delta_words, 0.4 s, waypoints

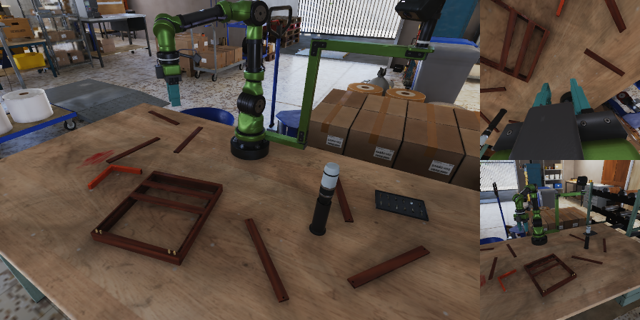R -219 307 842, 0 100 0, -38 0 92, 40. Camera 586, 0 54 84, 100 -1 0

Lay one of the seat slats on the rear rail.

R left 66 down 65 away 112 cw 23
